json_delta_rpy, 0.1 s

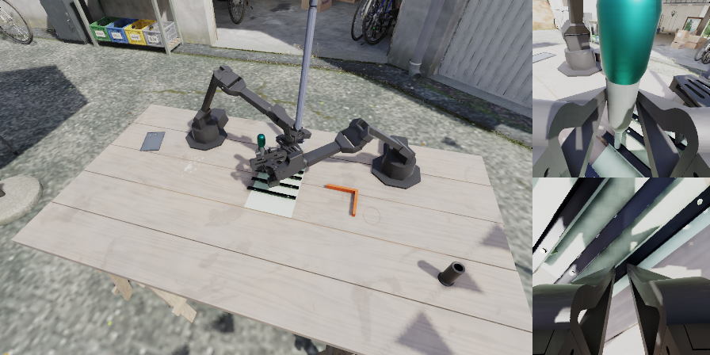R 158 -6 792, 0 0 -100, -64 -77 0, 13. L 232 -105 901, -78 -58 -26, -60 80 0, 29. Camera 1066 196 1683, -64 -22 -73, -29 96 -3

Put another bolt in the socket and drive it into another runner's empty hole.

{"right": {"grip": 0.19}, "left": {"grip": 0.29}}
